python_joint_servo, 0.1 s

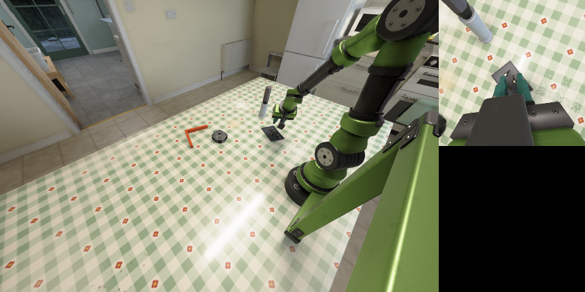R joints 33 5 5 142 -70 17 85, 277 -202 84, 27 -40 -88, -83 -56 0, 23. Camera 38 445 547, 50 -47 -73, -69 -73 0
arm.servo_j([0.573, 0.092, 0.092, 2.485, -1.223, 0.301, 1.491])
arm.gripper.move(0.023)

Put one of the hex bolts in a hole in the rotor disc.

arm.servo_j([0.552, 0.123, 0.063, 2.495, -1.369, 0.273, 1.638])
